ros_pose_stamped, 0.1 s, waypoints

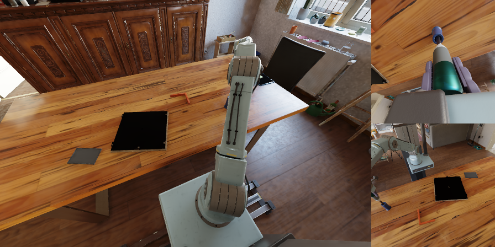R 583 -409 229, 1 -1 -100, -26 -97 0, 35. Base. Camera 11 155 701, 59 -25 -77, -39 -92 0
pose: {position: {x: 0.5830, y: -0.4088, z: 0.2288}, orientation: {x: 0.992, y: -0.130, z: 0.005, w: 0.002}}
gripper: {position: 0.0353}
base: {forward: 0.0000, left: 0.0000, turn_left: 0.000}

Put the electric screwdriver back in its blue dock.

pose: {position: {x: 0.5830, y: -0.4080, z: 0.1700}, orientation: {x: 0.991, y: -0.134, z: 0.008, w: 0.002}}
gripper: {position: 0.0260}
base: {forward: 0.0000, left: 0.0003, turn_left: 0.000}
